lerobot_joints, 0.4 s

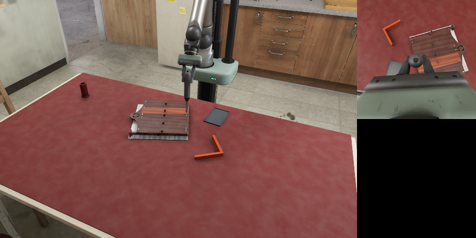R joints -21 11 -11 118 6 15 -5, 572 102 991, 57 10 -81, 18 -98 0, 31. Torso joints 452. Base. Camera 1690 539 1616, -75 -32 -58, -40 92 0
{"j1.pos": -21.3, "j2.pos": 10.9, "j3.pos": -11.3, "j4.pos": 118.2, "j5.pos": 6.1, "j6.pos": 15.3, "j7.pos": -4.6, "grip.pos": 28, "t1.pos": 452.0, "forward.pos": 0.0, "left.pos": 0.0, "turn_left.pos": 0.0}

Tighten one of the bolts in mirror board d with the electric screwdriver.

{"j1.pos": -21.5, "j2.pos": 11.2, "j3.pos": -11.4, "j4.pos": 118.5, "j5.pos": 5.9, "j6.pos": 15.2, "j7.pos": -4.4, "grip.pos": 0, "t1.pos": 452.1, "forward.pos": 0.0, "left.pos": 0.2, "turn_left.pos": 0.0}
